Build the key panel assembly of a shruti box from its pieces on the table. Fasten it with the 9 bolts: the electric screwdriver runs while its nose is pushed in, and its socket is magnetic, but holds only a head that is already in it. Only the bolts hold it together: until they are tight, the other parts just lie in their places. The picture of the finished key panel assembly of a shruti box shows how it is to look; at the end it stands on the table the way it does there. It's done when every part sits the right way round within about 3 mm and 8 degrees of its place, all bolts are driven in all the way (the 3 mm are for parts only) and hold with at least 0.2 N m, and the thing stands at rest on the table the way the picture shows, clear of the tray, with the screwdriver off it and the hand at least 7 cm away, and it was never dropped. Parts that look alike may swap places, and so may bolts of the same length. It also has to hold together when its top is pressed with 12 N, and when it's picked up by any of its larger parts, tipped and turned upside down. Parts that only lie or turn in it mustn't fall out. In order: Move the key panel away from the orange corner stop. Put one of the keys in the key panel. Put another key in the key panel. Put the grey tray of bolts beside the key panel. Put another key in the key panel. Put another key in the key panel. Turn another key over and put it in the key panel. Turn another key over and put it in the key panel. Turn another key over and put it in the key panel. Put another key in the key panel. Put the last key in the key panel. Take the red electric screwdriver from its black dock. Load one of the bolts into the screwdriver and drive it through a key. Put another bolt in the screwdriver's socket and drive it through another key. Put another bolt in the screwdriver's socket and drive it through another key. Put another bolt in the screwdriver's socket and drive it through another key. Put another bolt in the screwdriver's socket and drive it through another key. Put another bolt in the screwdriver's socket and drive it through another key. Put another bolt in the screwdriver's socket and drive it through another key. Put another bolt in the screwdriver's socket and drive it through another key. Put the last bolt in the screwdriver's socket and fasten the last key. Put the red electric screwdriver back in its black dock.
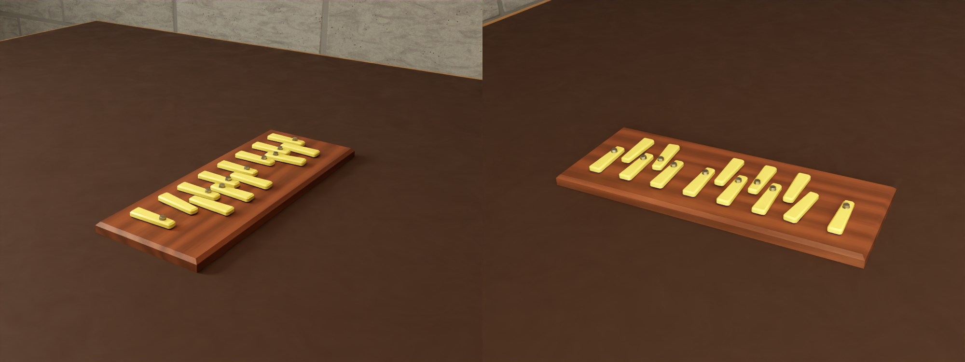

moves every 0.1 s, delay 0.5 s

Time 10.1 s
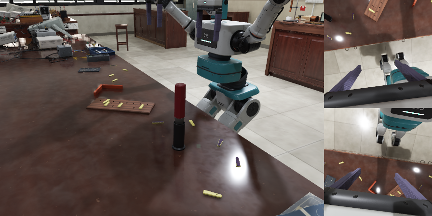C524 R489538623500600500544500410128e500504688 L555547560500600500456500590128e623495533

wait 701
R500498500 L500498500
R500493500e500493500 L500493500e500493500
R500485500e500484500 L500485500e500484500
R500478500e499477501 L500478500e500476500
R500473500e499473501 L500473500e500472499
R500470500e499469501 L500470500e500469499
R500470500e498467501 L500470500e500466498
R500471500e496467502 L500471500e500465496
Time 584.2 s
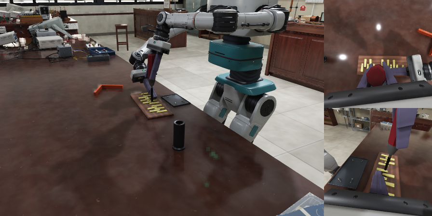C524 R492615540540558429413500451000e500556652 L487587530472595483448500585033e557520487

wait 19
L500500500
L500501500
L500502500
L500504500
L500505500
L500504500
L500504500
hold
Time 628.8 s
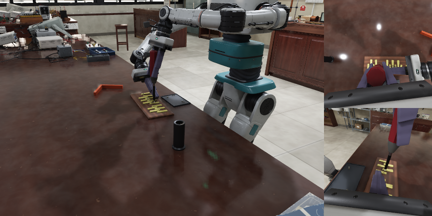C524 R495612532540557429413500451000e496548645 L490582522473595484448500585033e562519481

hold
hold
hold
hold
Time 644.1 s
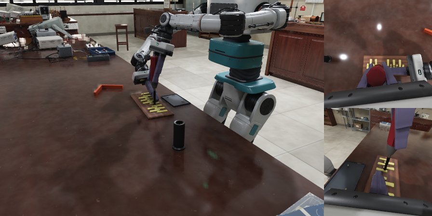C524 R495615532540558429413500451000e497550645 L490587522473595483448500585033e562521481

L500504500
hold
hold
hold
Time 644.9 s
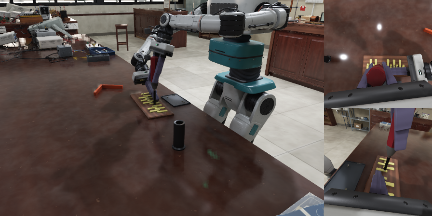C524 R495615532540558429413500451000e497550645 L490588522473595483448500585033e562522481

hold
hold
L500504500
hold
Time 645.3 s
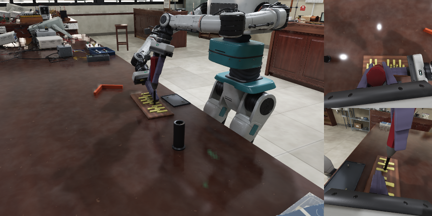C524 R495615532540558429413500451000e497550645 L490588522473595483448500585033e562522481

hold
hold
hold
L500504500
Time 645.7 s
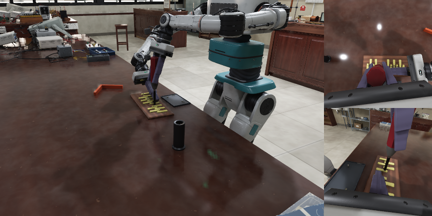C524 R495615532540558429413500451000e497550645 L490588522473595483448500585033e562522481

hold
hold
L500504500
hold
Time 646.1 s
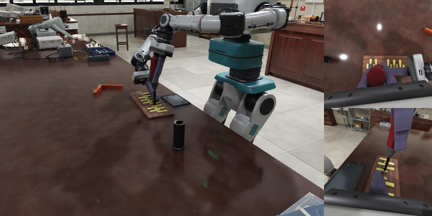C524 R495615532540558429413500451000e497550645 L490588522473595483448500585033e562522481

hold
L500504500
hold
hold
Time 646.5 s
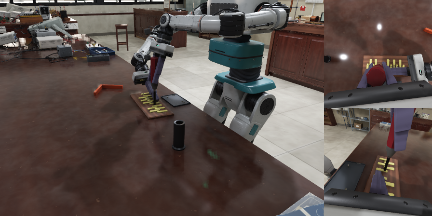C524 R495615532540558429413500451000e497550645 L490589522473595483448500585033e562522481

L500504500
hold
hold
hold
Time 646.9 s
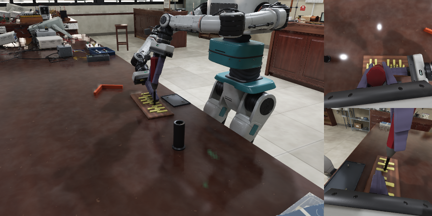C524 R495615532540558429413500451000e497550645 L490589522473595483448500585033e562522481

L500504500
hold
hold
hold
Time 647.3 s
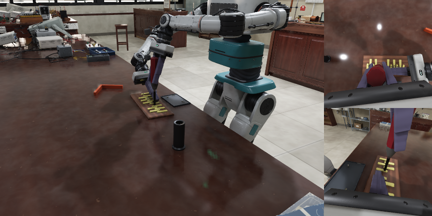C524 R495615532540558429413500451000e497550645 L490589522473595483448500585033e562522481

hold
hold
hold
L500504500
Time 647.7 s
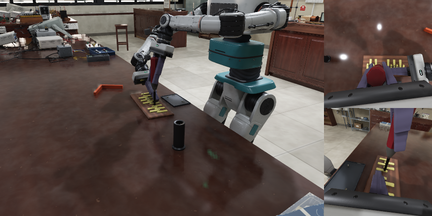C524 R495615532540558429413500451000e497550645 L490589522473595483448500585033e562522481

hold
hold
L500504500
hold
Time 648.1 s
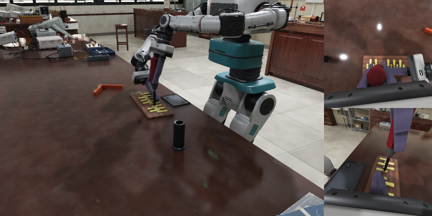C524 R495615532540558429413500451000e497550645 L490589522473595483448500585033e562522481

hold
hold
hold
hold
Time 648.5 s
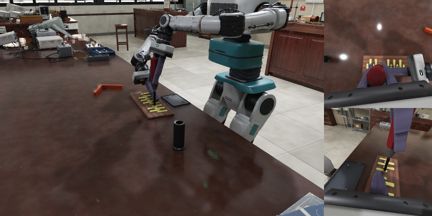C524 R495615532540558429413500451000e497550645 L490589522473595483448500585033e562522481

hold
hold
hold
hold
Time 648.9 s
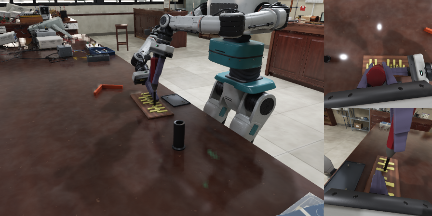C524 R495615532540558429413500451000e497550645 L490589522473595483448500585033e562522481

hold
hold
hold
hold
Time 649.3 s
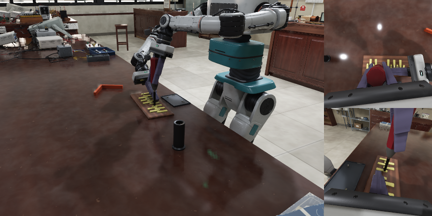C524 R495615532540558429413500451000e497550645 L490589522473595483447500585033e562522481

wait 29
L500503500
L500499500
L500496500
L500493500
L501488499
L502477498
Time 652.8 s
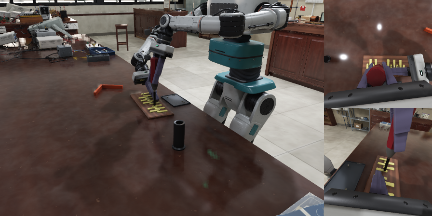C524 R495615532540558429413500451000e497550645 L490589522473595483448500585033e562522481

R501500501 L506474496501500500500
R500496501 L515477487504500502500
R499490502 L525483477508500504500
R501485506503501502500 L530487471509500506500
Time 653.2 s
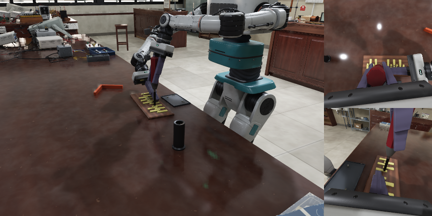C524 R495615532540557429413500451000e497550645 L490588522473595483448500585033e562522481

R504485511508502504514e491471511 L532489472510500505500
R507492518516503508506 L534489472509500505500
R511499523522504511507 L535489470509500505500
R513502526525505512500 L535488470509500505500
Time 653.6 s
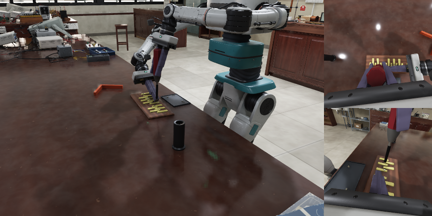C524 R495614533540558429413500451000e497550645 L495578518471595487448495585033e566518476

R512502529526505512508 L534488471510500505500
R511501529527505511500 L533489470509500505500
R511500528527505511503 L532490470509500505500
R511501526528505511500 L529490473508500505500
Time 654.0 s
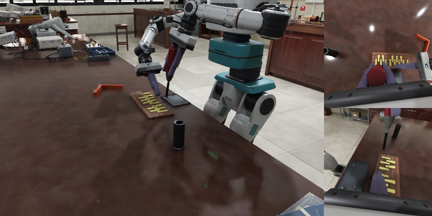C524 R497610539532572439411500454000e493538649 L509573505462592501450479584033e589519460

R510502524526505509500e508475452 L525491477507500504500
R509506518517504506500 L517493483505500502500
R508510513508502503500 L509494489503500501500
R505513507 L504496496
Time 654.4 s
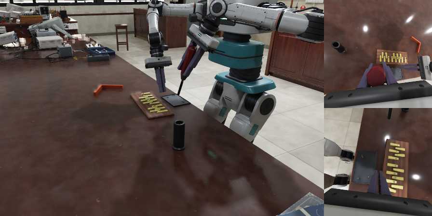C524 R502610551513594469408500461008e491516641 L524569492454588514452463579033e618521453

R502512502501500500500
hold
hold
hold
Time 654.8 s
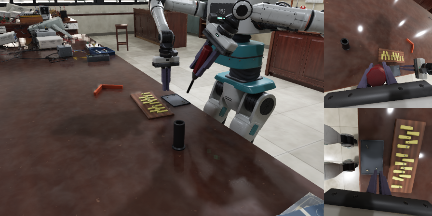C524 R506612560500600498406499467008e493505624 L533566483450584522455453575033e639520455

hold
hold
L500499500
hold
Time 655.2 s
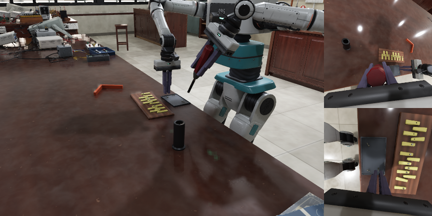C524 R507616561499600500406499467008e493507622 L534565483450583522455452575033e641520455

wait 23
R500502500500499500503
R501504498500498500500
R501507497500497500500
R501508497500497500500
R500509498500498500500
R500508499500499500500
R500506500
hold
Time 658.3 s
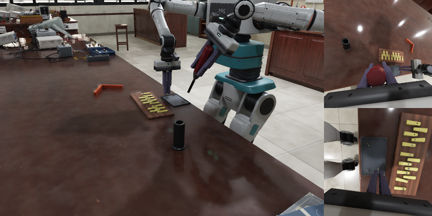C524 R507617561499600500406499466008e493508622 L534565483450583522455452575033e640520455

hold
R500500500500500500495
hold
hold
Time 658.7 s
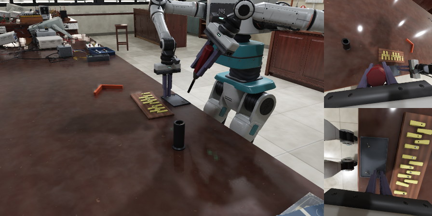C524 R507620560500600500407500463011e493510620 L534565483450583522455452575033e640520455

hold
hold
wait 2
R501500499500500500497
R502500497500500500505
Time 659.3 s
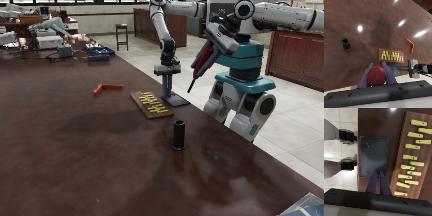C524 R507621560500600500407500463007e493511620 L534565483450583522455452575033e640520455

R502500496
R502500496500500500515
R502500498500500500505
hold
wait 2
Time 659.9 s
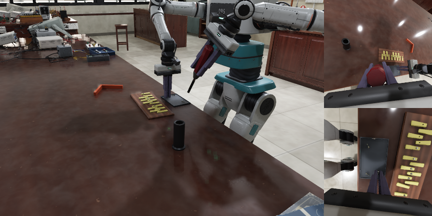C524 R508621559500600500407500463006e493511619 L534565483450583522455452575033e640520455

hold
hold
R500496500
R500493501
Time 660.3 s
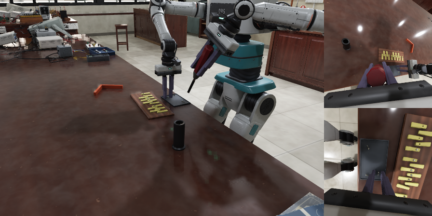C524 R508621558500600500407500463015e494511618 L534565483450583522455452575033e640520455

R499491502500500500503
R498491504
R499494503
R500498502500500500497
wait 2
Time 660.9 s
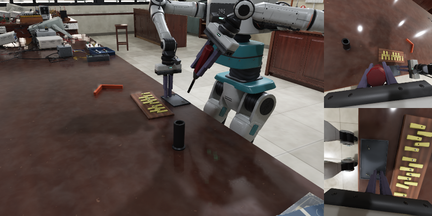C524 R508620558500600500407500463011e494510619 L534565483450583522455452575033e640520455

hold
hold
hold
hold
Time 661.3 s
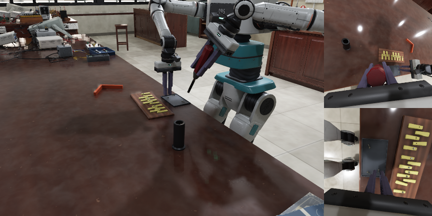C524 R508617559500600500407500463014e493509620 L534565483450583522455452575033e640520455

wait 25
R499504501
R498509501500501500500
R499511502
R500509501
R500506500
R500502500
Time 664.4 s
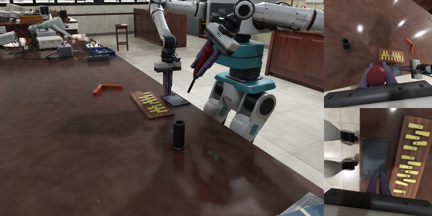C524 R508617559500600500407500463009e493509620 L534565483450583522455452575033e640520455

R500502500500500500491
hold
hold
hold
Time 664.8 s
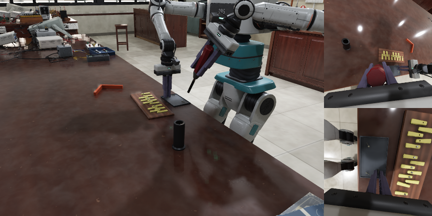C524 R507621560500600500407500463009e493511620 L534565483450583522455452575033e640520455

hold
hold
hold
hold
hold
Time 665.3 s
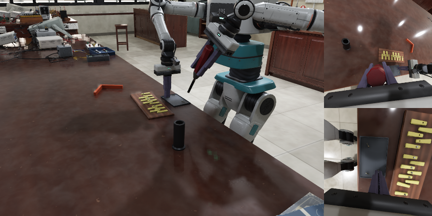C524 R507621560500600500407500463002e493511620 L534565483450583522455452575033e640520455

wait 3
R500501501
R500498501 L499499504
R500493501 L498500510
R501486498497500499500 L495500520
R502482496494499498500 L493501531
R504485493487497494500 L492502539
R506490491479496491500e494506546 L491503543e473500496
R507492489475495489500 L490504546
R508491488474494488500 L490503546
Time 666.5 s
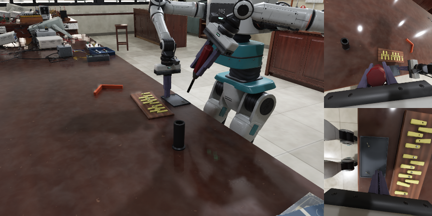C524 R507620560500600500407500464002e493511620 L533565485450583522455452575033e640520455

R508490488475494487500 L491503546
R508490489475495487500 L490503546
R507491490477496488500 L491504541e459500505
R506492492479496489500 L493504533
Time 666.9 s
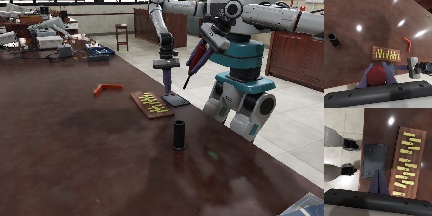C524 R509614557508598481408500460002e491510633 L529567501450584522454453575033e630521453

R504493495485496492500 L495507523
R503496497490498495500 L496512515
R502497498495499498500 L497511509
L498509506
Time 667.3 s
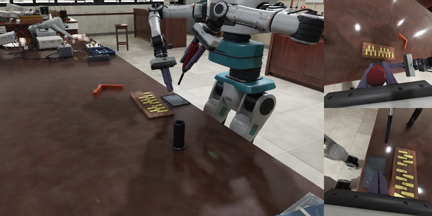C524 R513610552528581449412500453002e492523654 L525569521450584522454453575033e612522454

L499505504
hold
R500500500
hold
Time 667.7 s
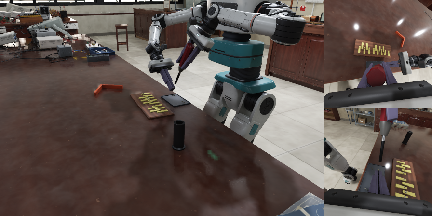C524 R514607549540563433414500449002e496536663 L522573532450584522454453575033e600524456

hold
hold
hold
hold
